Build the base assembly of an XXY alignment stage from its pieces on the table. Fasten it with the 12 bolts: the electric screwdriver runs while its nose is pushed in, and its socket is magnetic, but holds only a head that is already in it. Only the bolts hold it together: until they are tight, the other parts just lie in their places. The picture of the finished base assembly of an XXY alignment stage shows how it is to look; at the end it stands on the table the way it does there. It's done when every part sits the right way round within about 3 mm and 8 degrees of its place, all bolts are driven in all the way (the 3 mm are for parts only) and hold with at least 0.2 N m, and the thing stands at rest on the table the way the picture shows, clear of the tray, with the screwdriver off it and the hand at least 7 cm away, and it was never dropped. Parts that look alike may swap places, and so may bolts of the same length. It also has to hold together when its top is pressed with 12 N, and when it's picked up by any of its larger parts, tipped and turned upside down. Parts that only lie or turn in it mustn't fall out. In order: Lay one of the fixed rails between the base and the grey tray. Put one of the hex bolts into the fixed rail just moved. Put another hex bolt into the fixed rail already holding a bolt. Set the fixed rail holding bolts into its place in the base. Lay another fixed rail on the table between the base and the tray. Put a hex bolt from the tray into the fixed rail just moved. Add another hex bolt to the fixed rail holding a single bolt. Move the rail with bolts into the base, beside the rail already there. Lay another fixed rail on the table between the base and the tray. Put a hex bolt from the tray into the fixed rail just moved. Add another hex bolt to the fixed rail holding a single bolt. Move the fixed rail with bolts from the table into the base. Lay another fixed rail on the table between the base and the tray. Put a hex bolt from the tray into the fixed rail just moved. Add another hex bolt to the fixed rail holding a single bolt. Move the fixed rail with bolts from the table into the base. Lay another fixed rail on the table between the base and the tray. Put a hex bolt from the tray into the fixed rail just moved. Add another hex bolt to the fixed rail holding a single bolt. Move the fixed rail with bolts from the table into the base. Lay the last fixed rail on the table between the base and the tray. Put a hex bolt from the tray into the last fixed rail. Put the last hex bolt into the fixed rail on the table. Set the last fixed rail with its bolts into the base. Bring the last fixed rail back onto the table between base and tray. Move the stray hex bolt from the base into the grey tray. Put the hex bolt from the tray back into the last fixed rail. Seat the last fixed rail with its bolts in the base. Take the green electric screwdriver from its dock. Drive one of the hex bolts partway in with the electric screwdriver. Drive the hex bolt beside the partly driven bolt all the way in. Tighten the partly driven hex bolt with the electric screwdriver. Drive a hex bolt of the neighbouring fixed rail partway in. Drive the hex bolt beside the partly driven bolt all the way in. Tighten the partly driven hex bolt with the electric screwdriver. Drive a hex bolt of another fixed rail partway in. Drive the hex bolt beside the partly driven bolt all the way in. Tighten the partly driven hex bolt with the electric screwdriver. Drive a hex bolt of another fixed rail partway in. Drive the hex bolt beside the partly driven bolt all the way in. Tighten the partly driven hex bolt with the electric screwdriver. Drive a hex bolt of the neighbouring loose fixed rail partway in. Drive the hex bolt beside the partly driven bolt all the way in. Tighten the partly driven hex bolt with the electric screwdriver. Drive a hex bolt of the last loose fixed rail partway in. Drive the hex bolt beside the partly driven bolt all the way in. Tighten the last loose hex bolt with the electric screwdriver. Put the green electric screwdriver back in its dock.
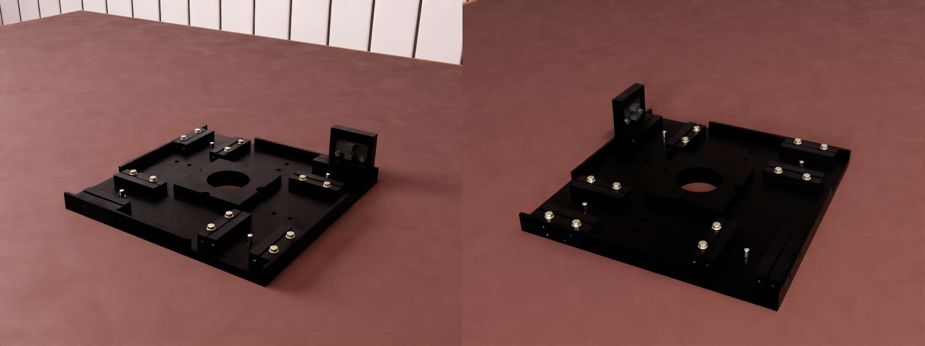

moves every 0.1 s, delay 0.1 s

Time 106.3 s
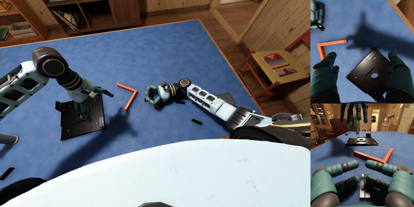C563 R486639331403513479478501598010t519487609i519513609m481514610r481487609e581603283 L440612307517598489446500416112t519566631i519434631m481434631r481566631e382567255

R526474504501496497500i500498499m500498498r500501499
R534469504502492494500t500503498i500495497m500495496r500505497
R543469503504487491500t500505496i500492494m500492494r500508495
R550472502505482487500t500506496i500491494m500491494r500509495
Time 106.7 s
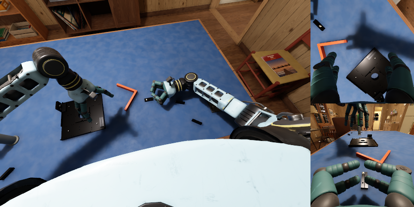C563 R496631332406519473472500596003t519490607i519509607m481510606r481490606e590597285 L440612307517598489446500416112t519566631i519434631m481434631r481566631e382567255

R556478501507478484500t500504498i500494497m500494497r500506497
R560486501508475482500t500497503i500505504m500504504r500496504
R564491501510473482500i500506505
R566495501511472482500t500497503
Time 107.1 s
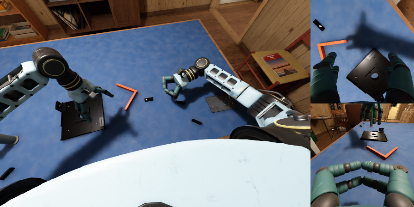C563 R514626332419537454450499587002t519490608i519508607m481509607r481491607e596587291 L440612307517598489446500416112t519566631i519434631m481434631r481566631e381567255

R567496502513472482500
R568497502514472483500
R568497502516471484500
R567498500517471485500e513475506
